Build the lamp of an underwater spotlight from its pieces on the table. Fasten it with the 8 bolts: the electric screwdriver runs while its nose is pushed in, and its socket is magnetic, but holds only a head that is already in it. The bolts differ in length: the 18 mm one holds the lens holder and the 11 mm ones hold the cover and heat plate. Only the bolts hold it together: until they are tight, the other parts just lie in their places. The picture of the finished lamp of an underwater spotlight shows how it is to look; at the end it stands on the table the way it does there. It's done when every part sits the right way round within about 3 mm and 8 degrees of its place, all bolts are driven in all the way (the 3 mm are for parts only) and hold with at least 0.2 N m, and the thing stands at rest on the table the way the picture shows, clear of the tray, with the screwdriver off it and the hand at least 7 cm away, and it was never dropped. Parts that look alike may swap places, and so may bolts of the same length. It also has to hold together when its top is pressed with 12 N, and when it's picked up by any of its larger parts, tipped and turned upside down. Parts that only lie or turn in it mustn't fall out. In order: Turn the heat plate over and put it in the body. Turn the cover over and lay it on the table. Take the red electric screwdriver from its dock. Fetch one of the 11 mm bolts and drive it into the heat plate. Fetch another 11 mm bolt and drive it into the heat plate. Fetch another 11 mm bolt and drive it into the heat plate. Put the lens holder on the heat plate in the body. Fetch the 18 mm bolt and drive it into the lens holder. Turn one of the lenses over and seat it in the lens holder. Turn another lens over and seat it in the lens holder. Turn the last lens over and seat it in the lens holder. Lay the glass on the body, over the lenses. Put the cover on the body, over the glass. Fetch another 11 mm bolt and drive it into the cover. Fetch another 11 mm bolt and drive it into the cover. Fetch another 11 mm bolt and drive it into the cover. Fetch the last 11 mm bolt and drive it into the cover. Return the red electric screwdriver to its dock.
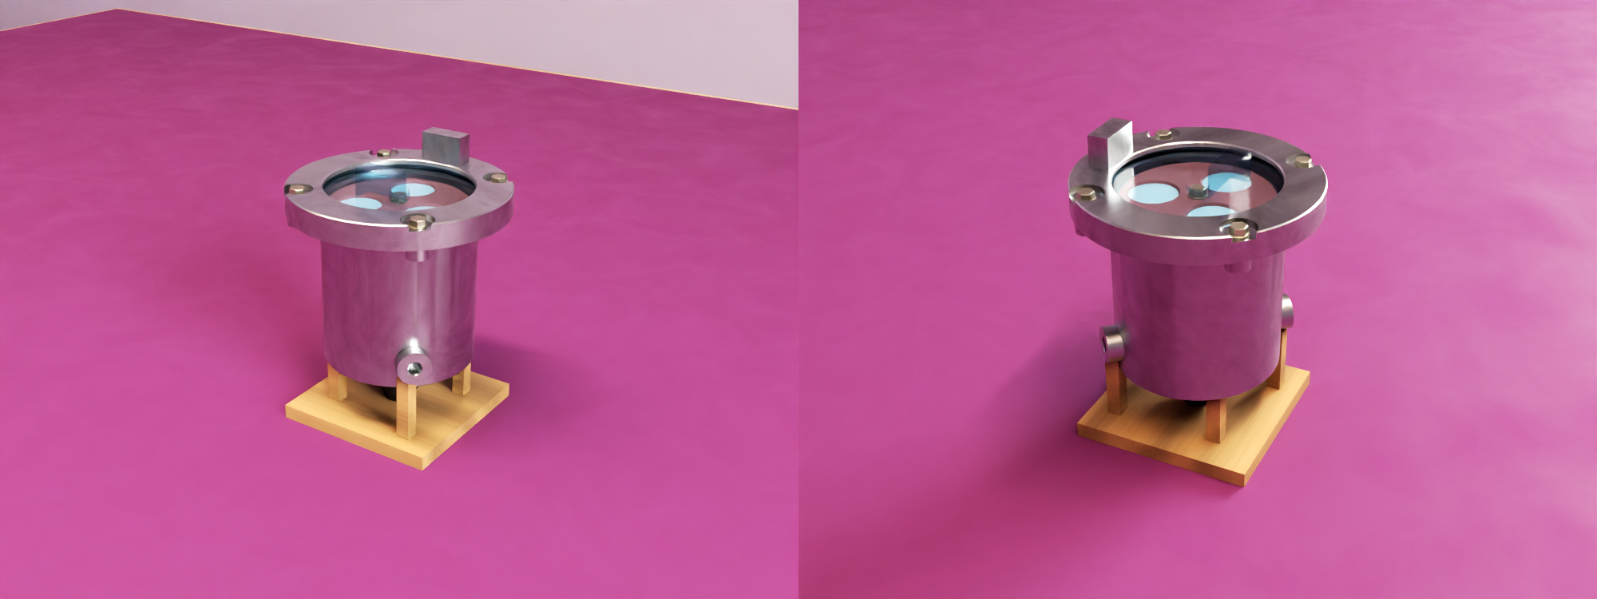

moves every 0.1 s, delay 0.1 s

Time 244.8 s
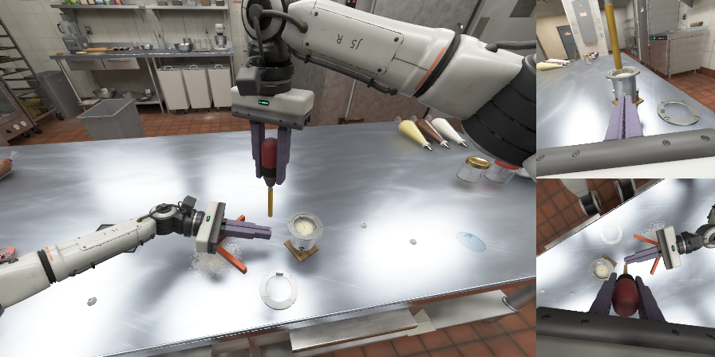C536 R500564340498600500412498548036e561516301 L500609340598520497497499400002e392573281 E500537

R502524500
R501517500
R500510500499500500500
R500505499 L500499500
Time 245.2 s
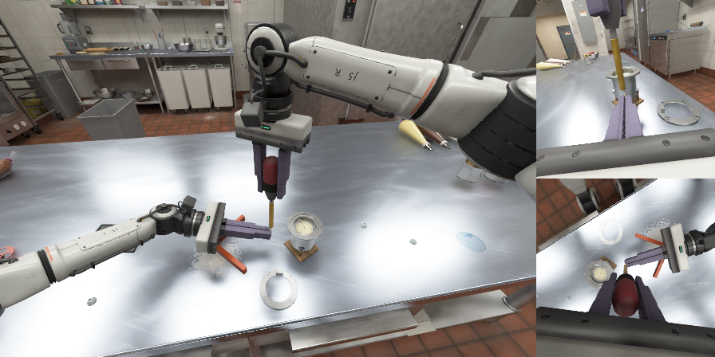C536 R501574340498600500412498548036e564521302 L500609340598520497497499400002e392573281 E500537

R499503499
R500502500
hold
hold
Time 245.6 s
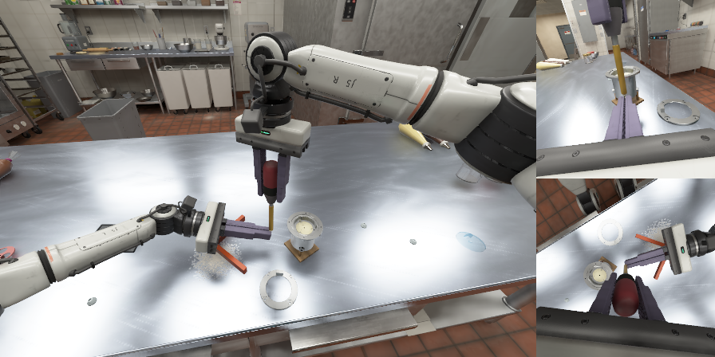C536 R501576340498600499412499548036e564522302 L500610340598521497497498400002e392573281 E500537

hold
hold
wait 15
R499501500
R497501500
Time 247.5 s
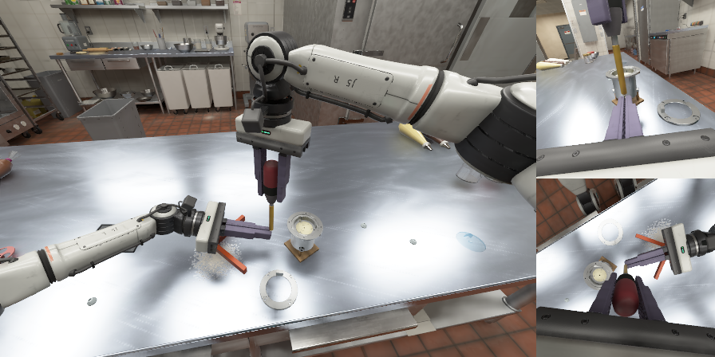C536 R501576340498600499412499548036e564522302 L500609340598521497497499400002e392573281 E500537

hold
R498502500
R499501500501510501500
R501501499501529501500
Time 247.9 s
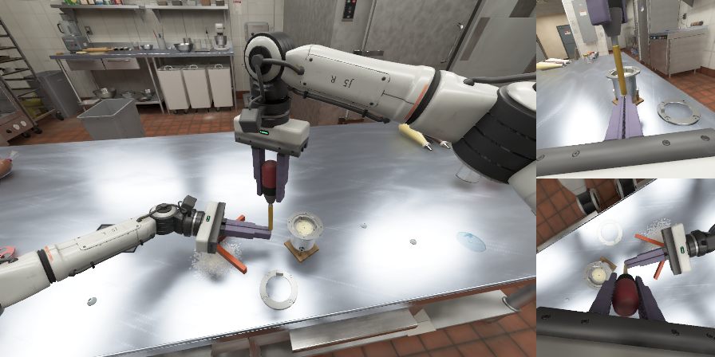C536 R500576340499600499412499548036e563522302 L500609340598521497497499400002e392573281 E500537

R502501499500542501500e505495498
R502501500500545500500
R500501500500546500500
R500500500500545500500
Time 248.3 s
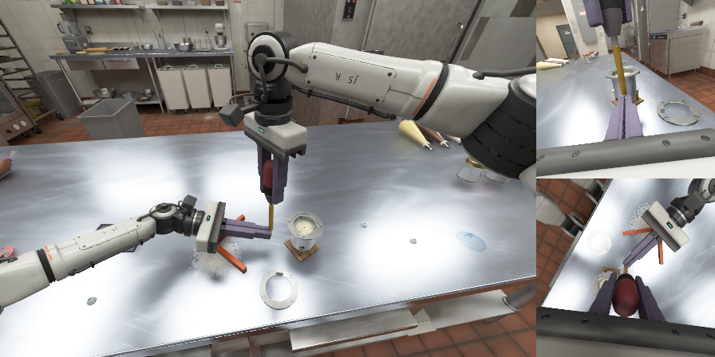C536 R501575339498600500450499587036e564520302 L500609340598521497497499400002e392573281 E500537

R500500500500545500500 L500500499500500499500
R500500500500545500500
R500500500500535499500
R500499500500517500500
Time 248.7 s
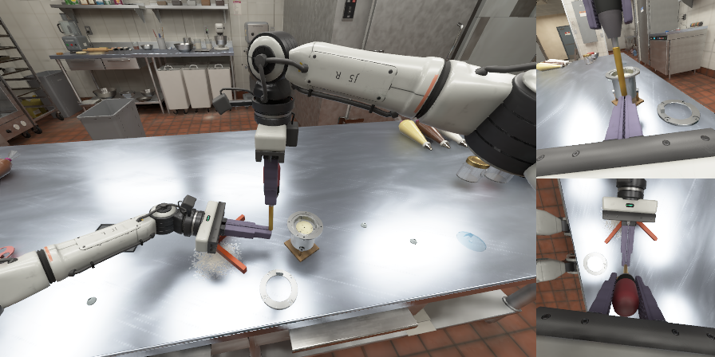C536 R500576338499600501518499598036e564518302 L500609340598520497497499400001e392573281 E500537

R500499500501504500500
hold
hold
hold
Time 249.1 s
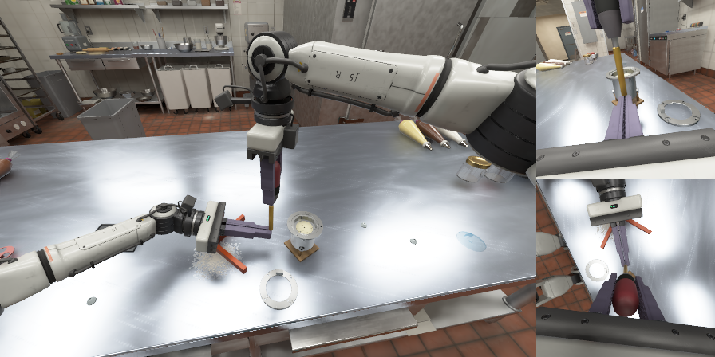C536 R500576338499600502532499595036e564518301 L500609340598520497497499400002e392573281 E500537

hold
hold
hold
hold
hold
hold
hold
hold
hold
hold
hold
hold
hold
hold
R500498500
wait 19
L500500500500500500540
L500500500500500500540
L500500500500500500540
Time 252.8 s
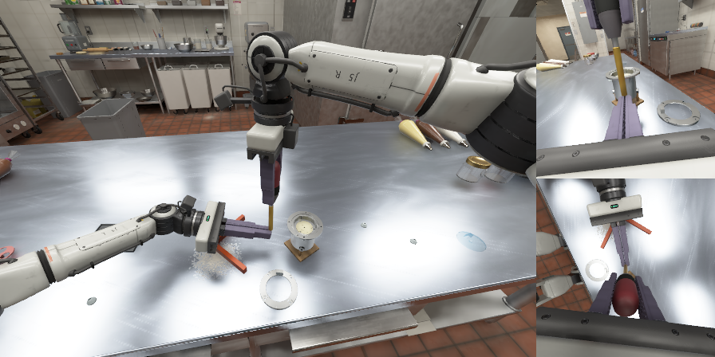C536 R500576338499600502532499595036e564518301 L500609340598520497497499400002e392573281 E500537

L500500500500500500540
L500500500500500500540
L500500500500500500540
L500500500500500500540
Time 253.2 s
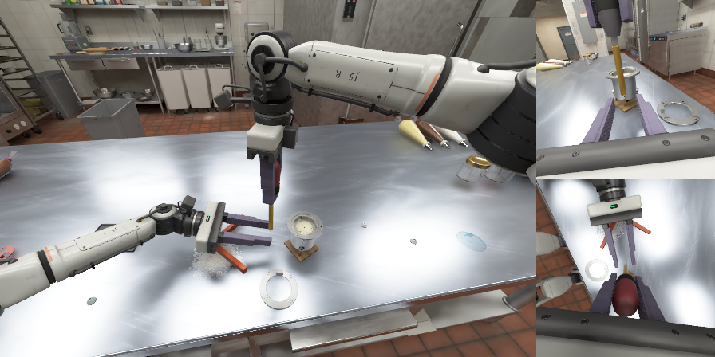C536 R500575338499600502532498595036e564518301 L500609340598520497497498400054e392573281 E500537

L500499500500500500521
hold
hold
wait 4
R500495500
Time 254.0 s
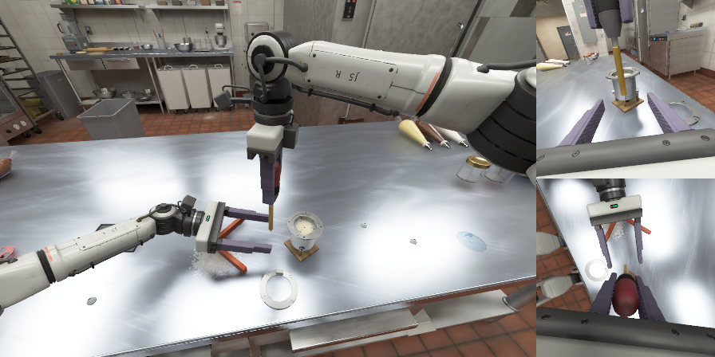C536 R500575338499600502532498595036e564518301 L500609340598520497497498400086e392573281 E500537

R500487500
R501480500
R503477499
R509481498499500500500 L504500500
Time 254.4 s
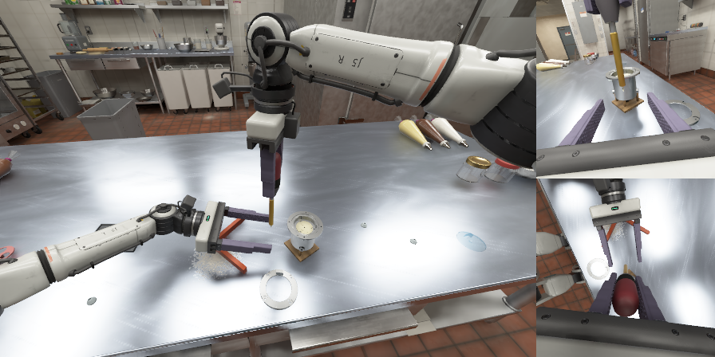C536 R501569338499600502532498595036e563516301 L500609340598520497497498400086e392573281 E500537

R520489496499500501500 L511500500
R528496495499500502500 L519500500500500499500
R532498495498500501500 L526499500
R529501495498500501500 L528499500501500499500e515503509
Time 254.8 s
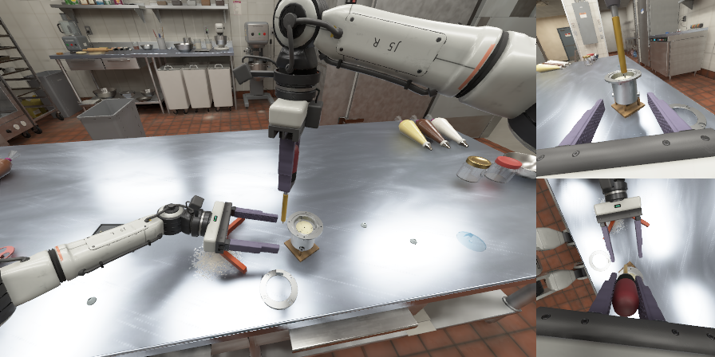C536 R510565336497600501532500595036e571514299 L506609340598519497497498400086e394574282 E500537

R522505496498500501500 L527500500501500498500
R514508497 L527501500
R506508498 L527503500
R501507499 L525503500
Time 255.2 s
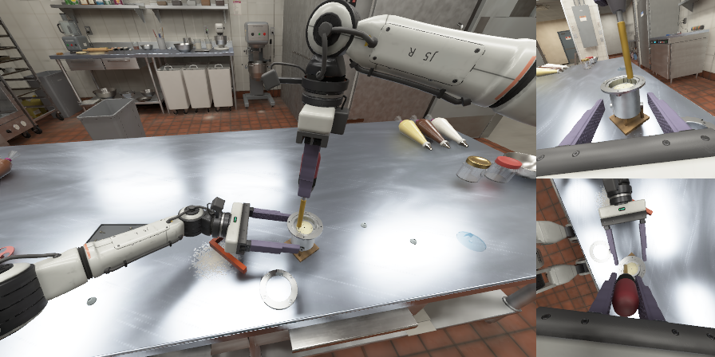C536 R518568335496600498532503595036e581516297 L519609340599517496496499400086e402577285 E500537

R500505500 L521503500
R500503500 L514503500
hold
L501500500
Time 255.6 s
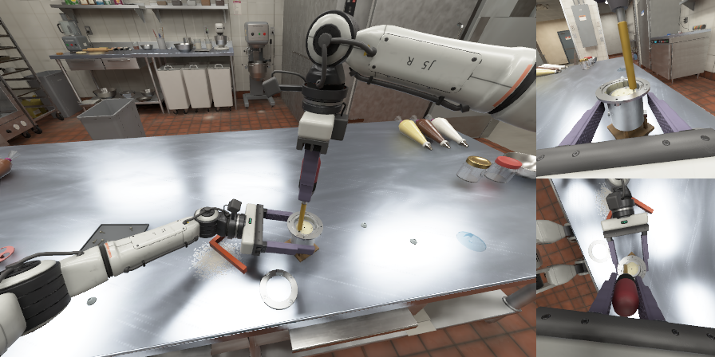C536 R519570335496600498532503595036e582517297 L526610340599517497497499400086e409578288 E500537

L500500500500500500460
L500500500500500500460
L500499500500500500460
L500499500500500500460
L500500499500500500490
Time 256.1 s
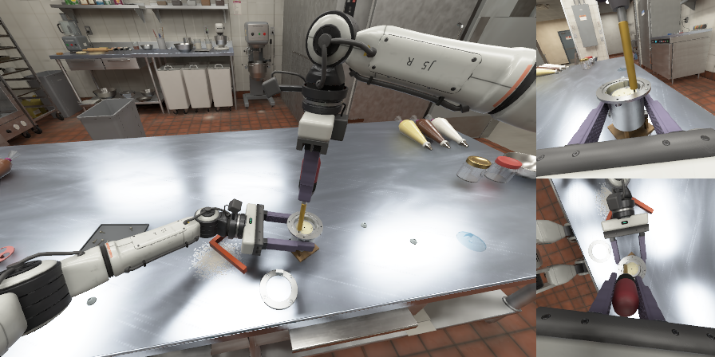C536 R519570335497600498532503595036e582517297 L526610340599517497497500400069e409579288 E500537

L499499500499500500490
L499499500499500500490
L499499500499500500490
hold
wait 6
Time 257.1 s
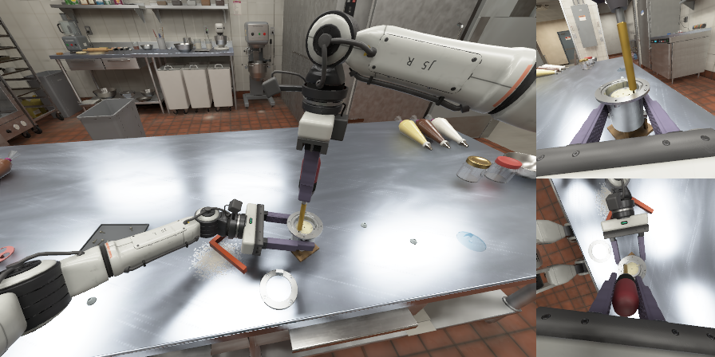C536 R519570335497600498532503595036e582517297 L527610340599517497497500400066e409578288 E500537

hold
hold
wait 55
R499500499
R499501499
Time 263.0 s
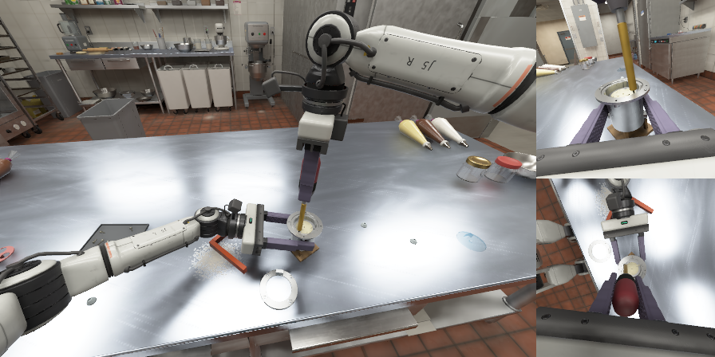C536 R519570335496600498532503595036e582517297 L527610340599517497497500400066e409578288 E500537

R500502500
R500502500
hold
hold
hold
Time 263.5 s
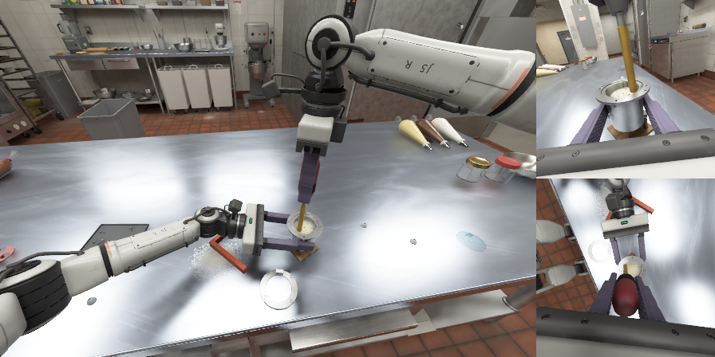C536 R518571335497600498532503595036e582518298 L527610340598517497496500400066e409578288 E500537

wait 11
R500501498
R500500497
hold
hold
